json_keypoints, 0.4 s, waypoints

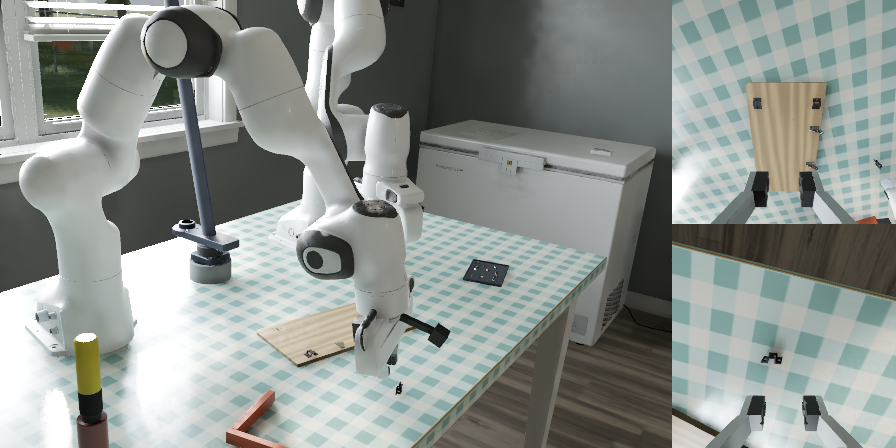R 596 -158 61, 11 11 -99, 24 -97 -8, 31. L 422 75 170, 0 0 -100, 96 -29 0, 25. Camera 1085 -1031 635, -55 78 -31, 81 59 5
{"right": {"points": [583.1, -171.2, 179.7, 590.2, -133.7, 63.2, 602.3, -182.6, 59.2]}, "left": {"points": [421.2, 75.4, 290.0, 443.0, 68.7, 170.1, 400.1, 81.8, 170.0]}}

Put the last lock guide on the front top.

{"right": {"points": [582.2, -141.4, 156.4, 591.9, -113.8, 37.3, 601.7, -163.4, 37.4]}, "left": {"points": [421.2, 75.9, 290.0, 443.0, 69.2, 170.1, 400.1, 82.3, 170.0]}}
